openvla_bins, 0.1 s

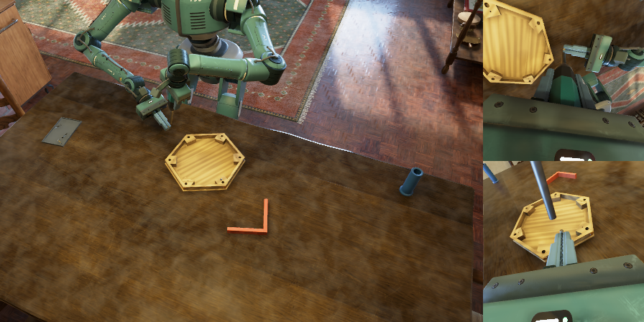R -284 -131 1419, 61 78 -11, -74 52 -43, 2. L -229 -200 1259, -23 40 89, -57 -80 21, 34. Base. Camera 1111, 0 -64 -77

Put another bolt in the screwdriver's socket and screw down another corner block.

130 127 127 128 128 128 0 128 128 128 128 128 128 0 128 128 128
